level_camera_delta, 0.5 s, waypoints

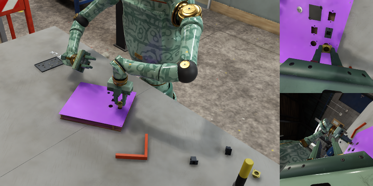R -209 795 1222, 66 -34 -66, -33 66 -67, 34. L -57 903 1053, 0 100 0, 96 0 -29, 28. Base. Camera 972, 3 63 78, 100 -4 0

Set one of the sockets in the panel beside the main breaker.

R500500500500500500499 L500508501500500499473
